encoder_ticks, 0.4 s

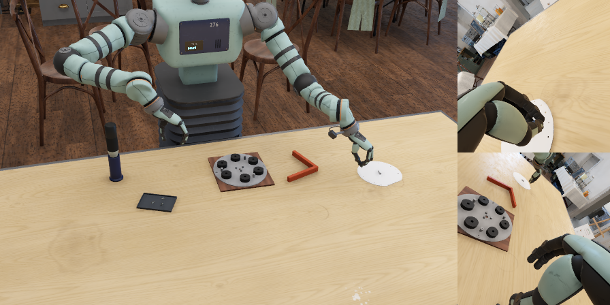R joints 56 71 -52 110 105 -60 3, 475 -197 193, 1 0 -100, 50 87 0, 46, tips 13 10 105, 20 69 105, 6 69 105. L joints 37 28 -1 72 28 -97 84, 589 420 70, 0 0 -100, -62 -78 0, 0, tips 13 -40 100, 18 -46 103, 3 -46 103. Torso joints 264. Base. Camera 1901 -444 1050, -81 24 -53, 28 96 2
2682,2859,1454,3305,3242,1368,2081,46,13,10,105,20,69,105,6,69,105,2464,2368,2032,2871,2361,945,3004,0,13,-40,100,18,-46,103,3,-46,103,264,0,0,2048

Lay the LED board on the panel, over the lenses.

2682,2858,1454,3304,3242,1368,2080,46,13,10,105,20,69,105,6,69,105,2494,2394,2077,2754,2313,936,3114,7,13,-29,104,18,-49,105,3,-49,105,265,0,0,2048
